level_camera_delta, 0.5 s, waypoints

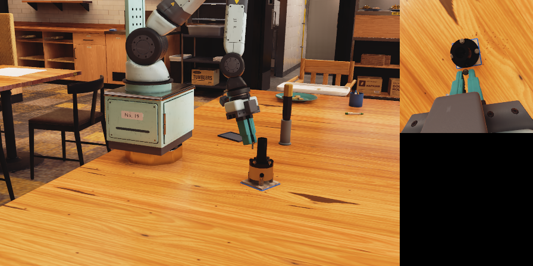R 151 376 1281, 24 94 -23, -75 3 -66, 11. Camera 498, 0 27 96, 100 -1 0

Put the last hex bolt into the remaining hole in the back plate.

R503524495500500500489
